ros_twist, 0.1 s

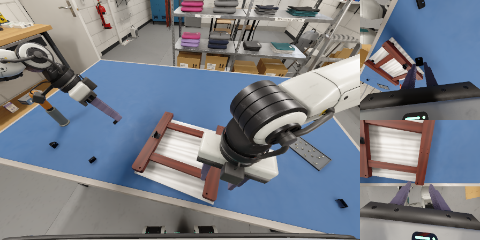R 259 -102 153, 0 0 -100, -34 -94 0, 62. L 498 249 152, 7 -43 -90, 72 65 -26, 25. Base. Camera 148 0 524, 66 0 -75, -1 -100 0

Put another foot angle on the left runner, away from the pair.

right_twist: {linear: {x: 0.000, y: 0.000, z: 0.000}, angular: {x: 0.00, y: 0.00, z: 0.00}}
right_gripper: {position: 0.062}
left_twist: {linear: {x: -0.020, y: -0.090, z: 0.004}, angular: {x: -0.50, y: 0.44, z: 0.95}}
left_gripper: {position: 0.001}
cmd_vel: {linear: {x: 0.000, y: 0.000}, angular: {z: 0.00}}
